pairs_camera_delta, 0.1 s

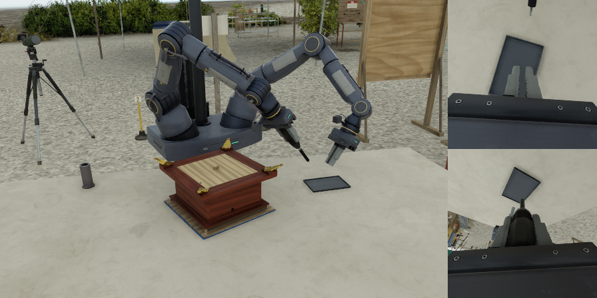R 235 -38 1290, 57 65 50, -63 -3 77, 31. L 398 47 1390, -49 87 11, -39 -33 86, 8. Base. Camera 659, -3 -93 -37

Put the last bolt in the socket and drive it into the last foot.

R: position x=-41 y=-20 z=-15 rotation rx=-1.3 ry=-1.3 rz=+3.1 grip=-10 | L: position x=-5 y=-49 z=-1 rotation rx=+3.9 ry=+3.2 rz=-8.3 grip=+1 | base forward=+0 left=+0 turn_left=+0.0
